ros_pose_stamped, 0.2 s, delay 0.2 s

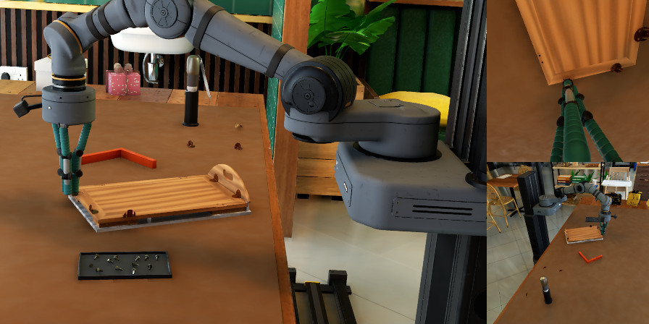R 665 -146 38, 0 0 -100, -84 55 0, 5. Base. Camera 340 1294 528, -1 -96 -28, -100 -1 6
pose: {position: {x: 0.6652, y: -0.1456, z: 0.0381}, orientation: {x: -0.477, y: 0.879, z: 0.001, w: 0.000}}
gripper: {position: 0.0049}
base: {forward: 0.0000, left: 0.0000, turn_left: 0.000}

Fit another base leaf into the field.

pose: {position: {x: 0.6639, y: -0.1470, z: 0.0350}, orientation: {x: -0.477, y: 0.879, z: 0.001, w: 0.001}}
gripper: {position: 0.0050}
